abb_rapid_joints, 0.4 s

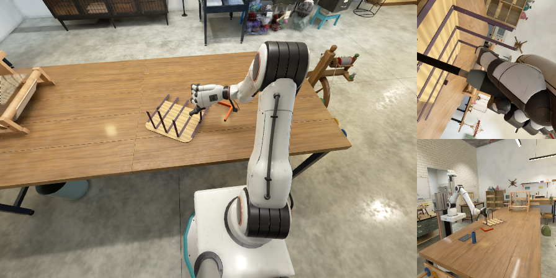R joints 10 41 104 62 91 113, 704 156 163, 78 55 -30, -56 83 6, 0, tips 92 136 112, 31 54 100, 8 54 79, -17 56 75, -41 64 74. Torso joints 497. Base. Camera 11 148 789, 53 -6 -85, -12 -99 0
MoveAbsJ [10.0,40.7,103.6,61.6,91.0,113.1], vmax, fine, tool0;
g_MoveTo 0.0;
Set_thumb [91.8,136.2,112.1];
Set_index [31.3,54.0,99.6];
Set_middle [7.7,53.7,78.8];
Set_ring [-16.9,55.8,74.8];
Set_little [-41.3,63.8,74.4];
Set_torso [497.0];
Set_base [0.0,0.0,0.0];

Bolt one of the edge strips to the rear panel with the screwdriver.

MoveAbsJ [9.9,41.4,103.2,61.7,90.7,113.2], vmax, fine, tool0;
Set_thumb [91.7,136.4,112.5];
Set_index [31.7,55.2,95.7];
Set_middle [7.1,55.0,77.5];
Set_ring [-17.0,57.0,73.3];
Set_little [-41.3,64.0,74.2];
Set_base [-0.1,-0.1,0.0];
